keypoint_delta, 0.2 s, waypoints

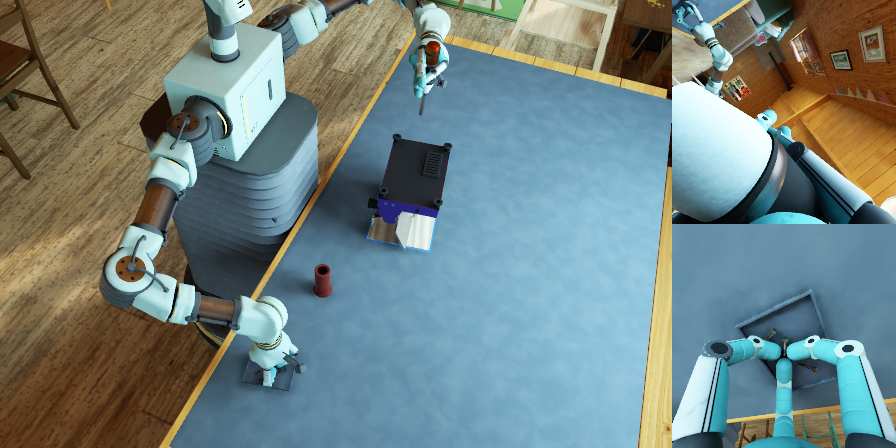R -136 1272 558, 0 100 0, -92 0 -39, 9, tips 0 -13 132, 11 6 132, -11 7 132. L 214 835 1056, -17 1 -98, 98 0 -17, 21, tips 0 -21 140, 13 -12 155, -15 -8 155. Base. Camera 2034, 1 79 61, 100 -1 0

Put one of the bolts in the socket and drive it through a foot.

R499502500492500497509500504t500505497i494496496m506496496 L500499500513501497487501501t502476478i501512499m500514498 B500500500
